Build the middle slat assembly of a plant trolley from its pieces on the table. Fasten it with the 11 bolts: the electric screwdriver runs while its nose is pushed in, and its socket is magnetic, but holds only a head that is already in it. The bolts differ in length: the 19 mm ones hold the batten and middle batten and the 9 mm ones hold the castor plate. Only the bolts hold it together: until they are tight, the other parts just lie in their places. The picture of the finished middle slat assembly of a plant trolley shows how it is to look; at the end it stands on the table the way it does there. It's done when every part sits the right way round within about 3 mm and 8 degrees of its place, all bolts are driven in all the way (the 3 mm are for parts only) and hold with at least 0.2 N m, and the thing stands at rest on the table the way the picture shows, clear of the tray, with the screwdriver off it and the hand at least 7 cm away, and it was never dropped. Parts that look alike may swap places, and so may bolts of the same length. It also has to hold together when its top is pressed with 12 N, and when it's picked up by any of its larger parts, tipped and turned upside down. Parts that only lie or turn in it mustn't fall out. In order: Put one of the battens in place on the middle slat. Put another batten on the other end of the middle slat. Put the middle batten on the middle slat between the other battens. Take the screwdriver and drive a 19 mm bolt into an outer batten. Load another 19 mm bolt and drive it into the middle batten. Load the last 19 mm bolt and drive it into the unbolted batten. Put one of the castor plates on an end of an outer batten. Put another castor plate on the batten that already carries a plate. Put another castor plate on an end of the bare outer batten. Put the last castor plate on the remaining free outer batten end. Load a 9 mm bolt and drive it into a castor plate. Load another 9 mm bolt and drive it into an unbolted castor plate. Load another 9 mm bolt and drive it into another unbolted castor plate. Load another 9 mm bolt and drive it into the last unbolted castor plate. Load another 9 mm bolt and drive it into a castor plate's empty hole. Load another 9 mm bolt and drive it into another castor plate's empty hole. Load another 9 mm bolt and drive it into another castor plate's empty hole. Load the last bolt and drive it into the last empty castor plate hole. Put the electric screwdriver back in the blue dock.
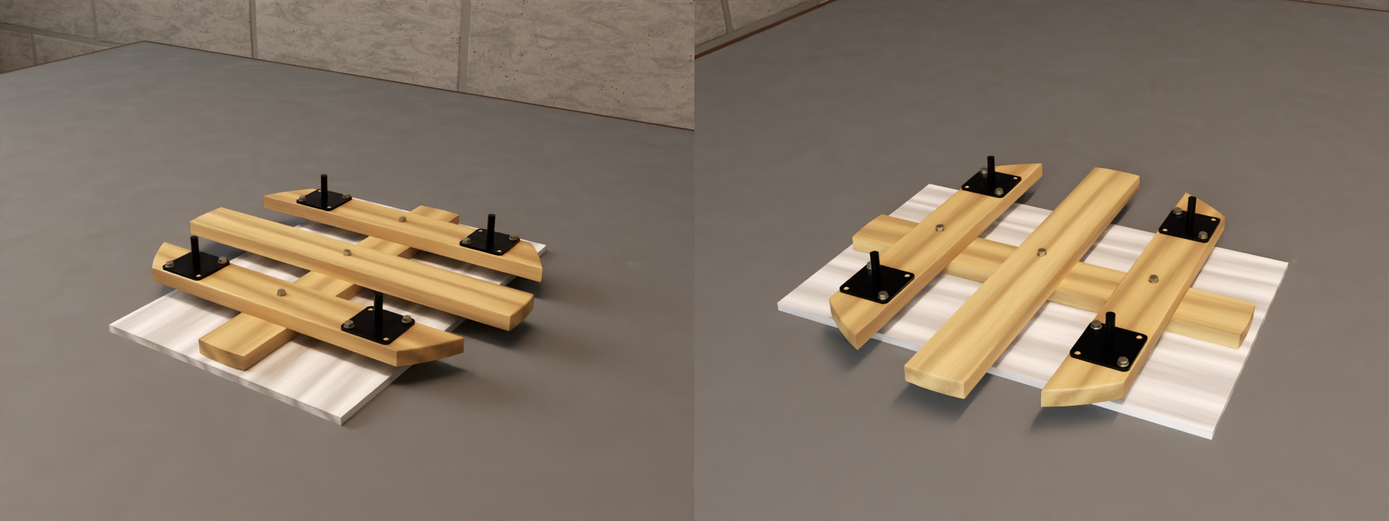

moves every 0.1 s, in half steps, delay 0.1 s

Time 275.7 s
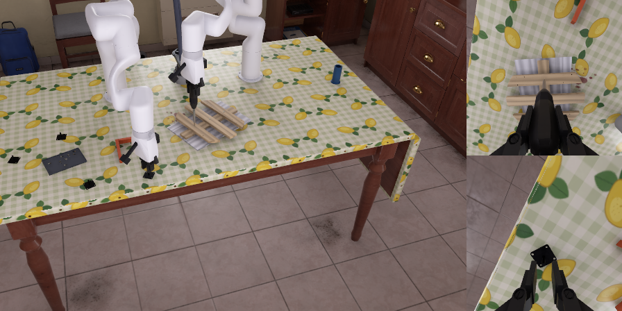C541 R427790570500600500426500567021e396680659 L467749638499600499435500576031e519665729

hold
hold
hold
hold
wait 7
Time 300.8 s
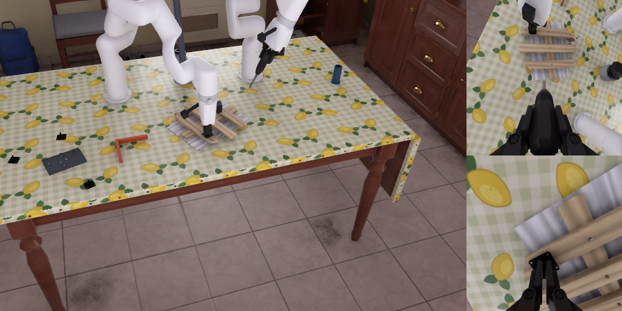C541 R481787622499600500478499598004e410674680 L542726669461592495440478577031e526661770

R500500500 L535486515
L520492508
L511494504
L508496502
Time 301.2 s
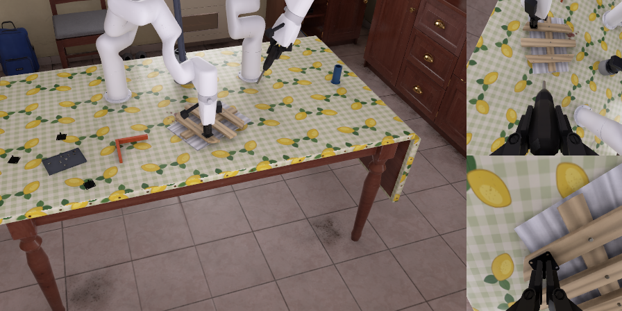C541 R481787622499600500478499598004e410674680 L547724671461592496440478577031e526661770

hold
hold
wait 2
Le511500505
hold
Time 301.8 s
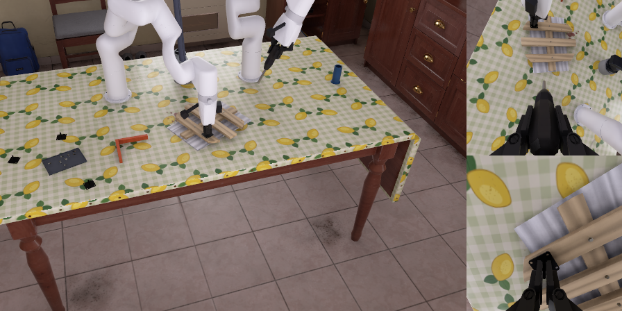C541 R481787622499600500478499598004e410674680 L548724672461592496440478577031e527661770

hold
hold
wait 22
R500502500499500497500
R500504500
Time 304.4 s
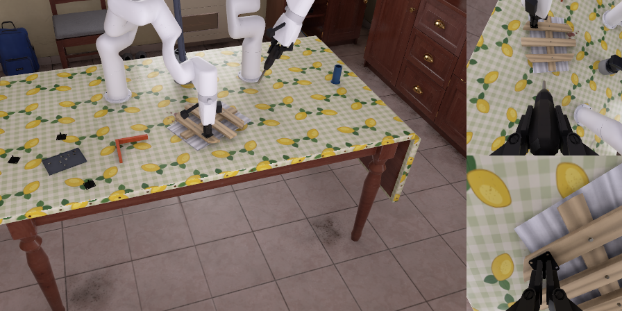C541 R481787622499600500478499598004e410674680 L548724672461592496440478577031e527661771

R500508500
R500508500
R497508501
R497504501
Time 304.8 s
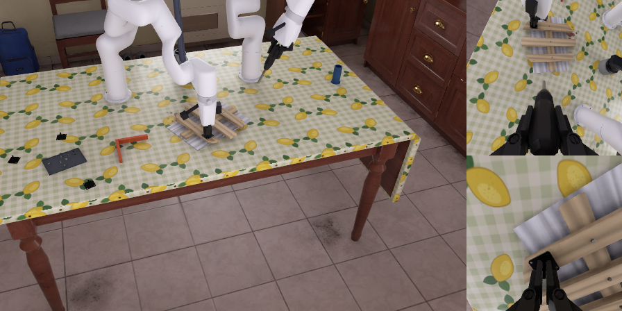C541 R481788622500600500478500598004e410674680 L548724672461592496440478577031e527661771

R497504501
hold
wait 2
Re506502506
hold
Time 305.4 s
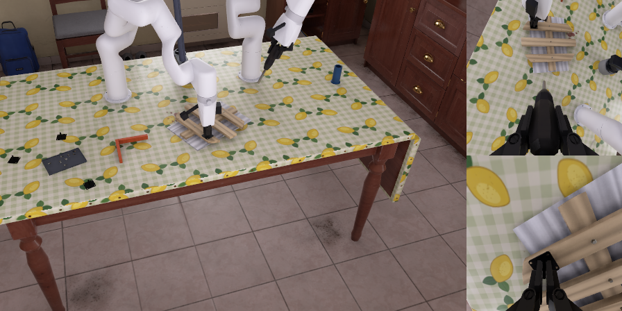C541 R481788622501600500478500598004e410674680 L548724672461592496440478577031e528661771

hold
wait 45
R497504501500498500514
hold
hold
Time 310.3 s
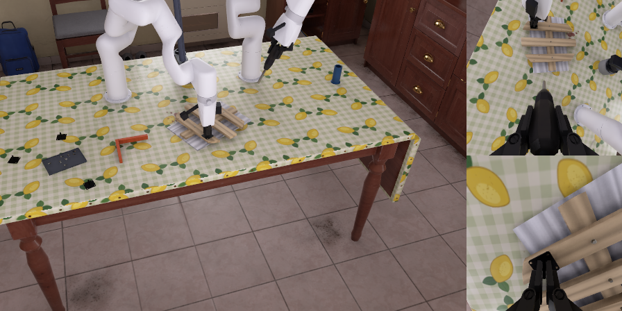C541 R481788622501600500478501598004e410674681 L548724672461592496440478577031e527661771

R500502500
hold
hold
R500498500
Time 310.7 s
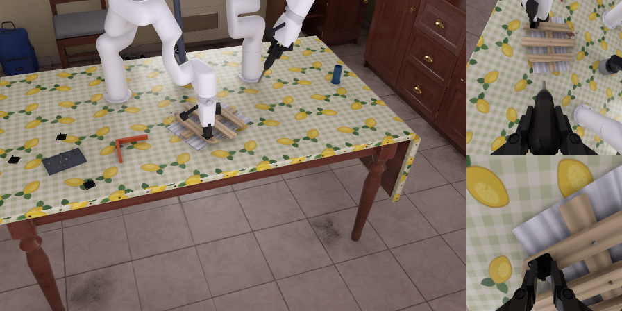C541 R481789623500600500477500597020e410674681 L548724672461592496440478577031e527661771

R500490500
R498478499
R493454496
R484434491500496500505
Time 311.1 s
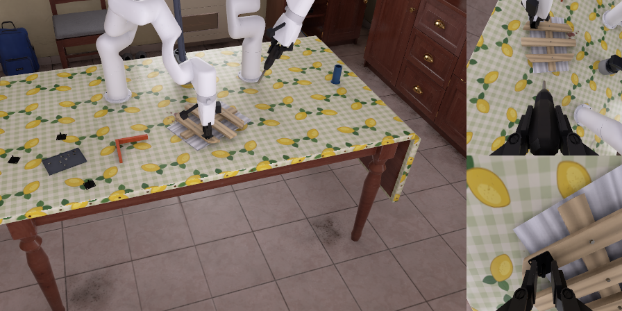C541 R481787623501600500477500597020e410673681 L548724672461592496440478577031e527661771

R463434472500486500500
R436456455501474503500
R413480442501468503496
R412494445500464500500
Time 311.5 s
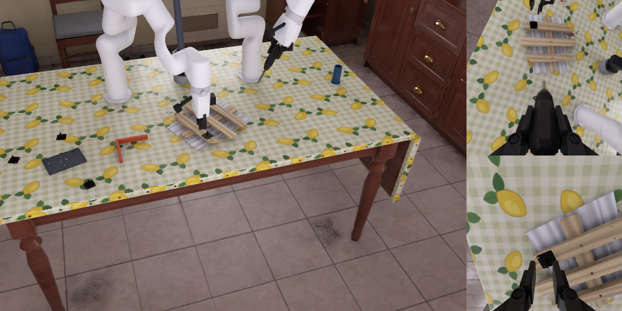C541 R473775617500600499468501595025e402669683 L548724672461592496440478577031e527661771

R405504441500464500500
R406506437500464500507
R402508438502464501500
R404508445500466500500
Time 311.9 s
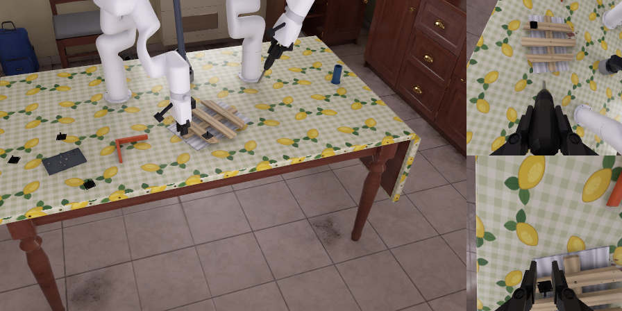C541 R455775605500600499445500584021e396667681 L548724672461592495440478577031e528661771

R407504444500466500500
R407502442500466500500
R407502442500466500500
R407502442500464500500
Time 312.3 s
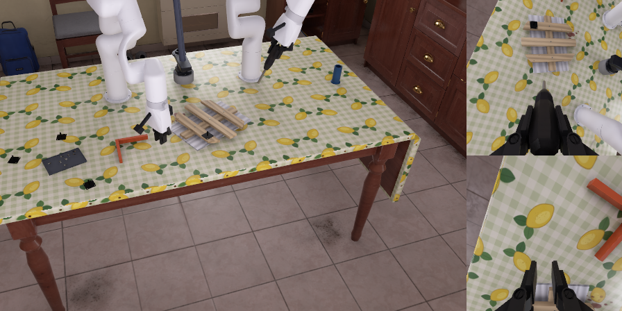C541 R435776594500600500426500567021e392667678 L548724672461592495440478577031e527661771

R403506441500464500500
R401508440500466500500
R404508445500466500500
R412504447500464500500
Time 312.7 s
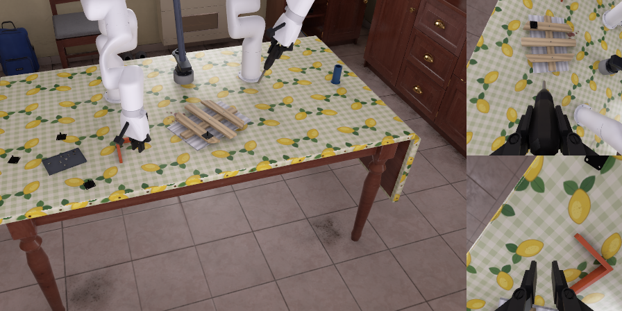C541 R415777582500600500412500547021e388669672 L548724672461592495440478577031e527661771

R410502445500464500500
R415504442500464500500
R414504440498464499500
R410506440498466499500
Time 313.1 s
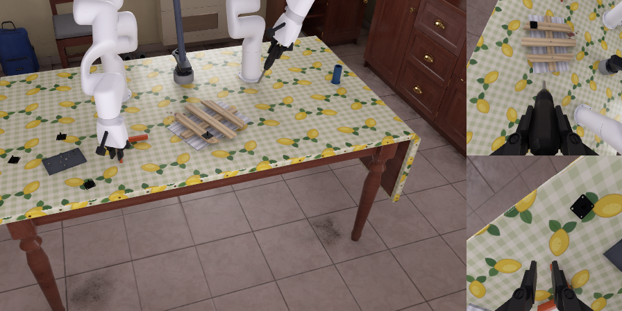C541 R395778569500600500402500519021e384673663 L548724672461592495440478577031e527661771

R412512445500468500500
R416522447500468500500
R439538460500476500500
R462550474498486499500
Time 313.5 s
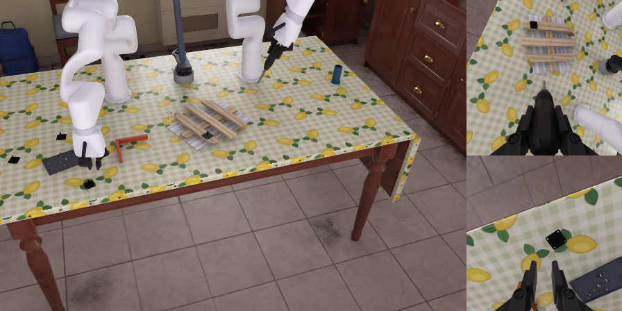C541 R379781559500600501400500499021e380678656 L548724672461592495440478577031e527661771

R490548491
R494532498
R499516502
R501510503500500500500
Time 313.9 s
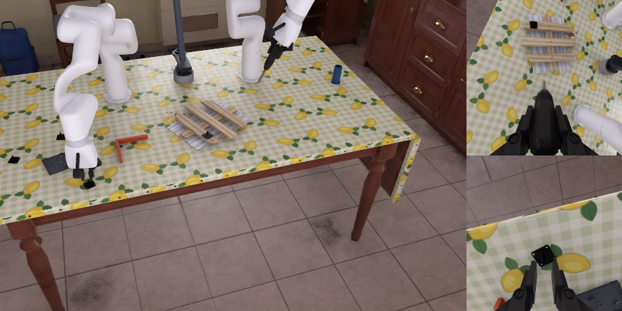C541 R374789556500600500400500493021e378683651 L548724672461592496440478577031e527661771

hold
R502502501
hold
hold
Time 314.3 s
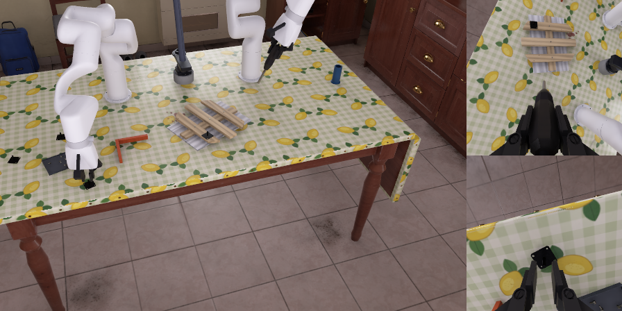C541 R374791556500600500400500493021e378683651 L548724672461592496440478577031e527661771

hold
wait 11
R500502500
R500508500
R499516502499498502500
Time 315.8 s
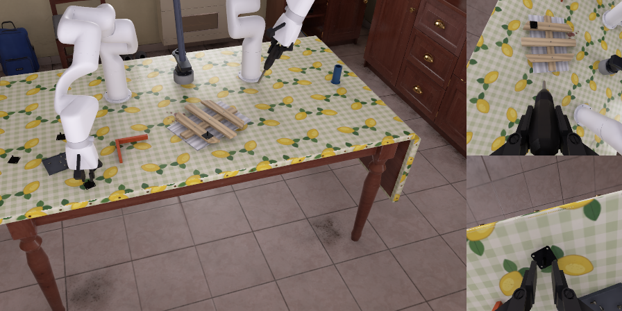C541 R374791556500600500400500493021e378683651 L548724672461592496440478577031e527661771

R499522502
R500520500
R500514500
R501508498500500500478
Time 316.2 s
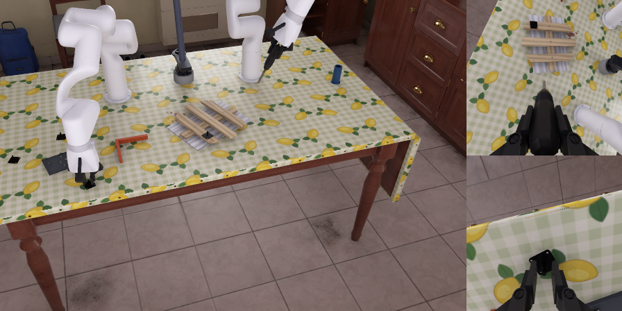C541 R374795556500600500400500492021e379684650 L548724672461592496440478577031e527661771

hold
hold
hold
hold
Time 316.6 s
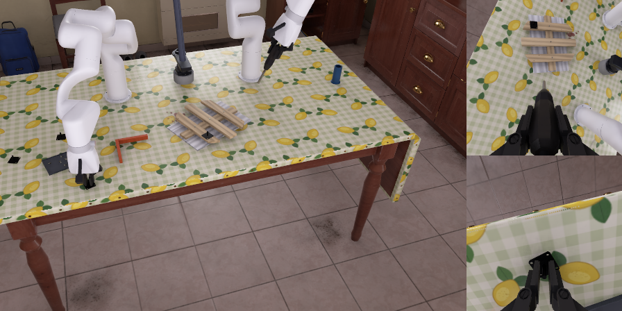C541 R374796556500600500400500492008e379685649 L548724672461592496440478577031e527661771

hold
hold
hold
hold
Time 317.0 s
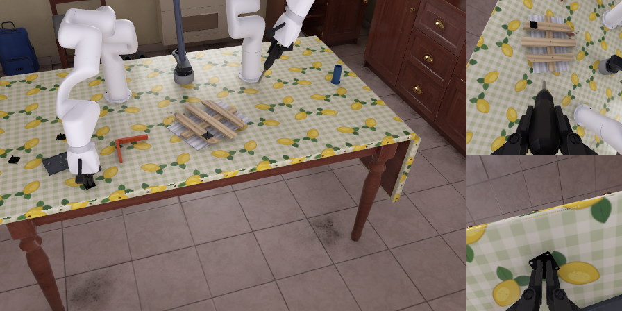C541 R374796556500600500400500492004e379685649 L548724672461592496440478577031e527661771

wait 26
R500496500
R498486499
R500470500
R505444504500504500500
R516426515500508500500
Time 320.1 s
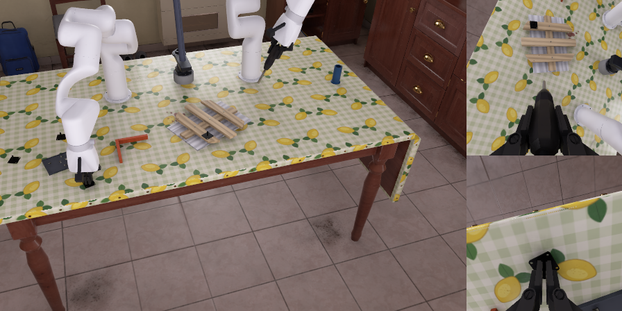C541 R374792556500600500400500492004e379682651 L548724672461592496440478577031e528661771

R534430540500518500500
R552454569503528499500
R566478585502532501500
R571486587500534500500
